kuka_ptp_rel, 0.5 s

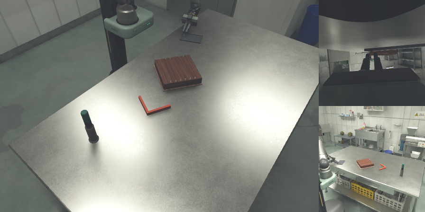R joints -59 53 -11 102 -43 77 -26, 422 196 27, 24 -88 -40, 96 26 0, 11. Torso joints 430. Base. Camera 1252 -1091 933, -42 51 -75, 77 64 0

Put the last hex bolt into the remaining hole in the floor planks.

PTP_REL {A1 0.47, A2 1.77, A3 -0.13, A4 -1.44, A5 0.08, A6 0.11, A7 0.17}
